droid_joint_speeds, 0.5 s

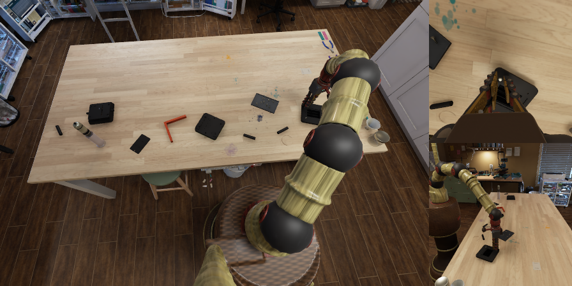R joints 34 53 24 53 0 49 -47, 656 -416 46, -1 0 -100, 24 -97 0, 15. Torso joints 255. Base. Camera 40 180 964, 41 -4 -91, -9 -100 0

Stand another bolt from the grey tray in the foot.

[-0.03, -0.09, 0.02, 0.06, 0.03, 0.01, 0.25, 0.86, 0.000, 0.000, 0.000, 0.000]
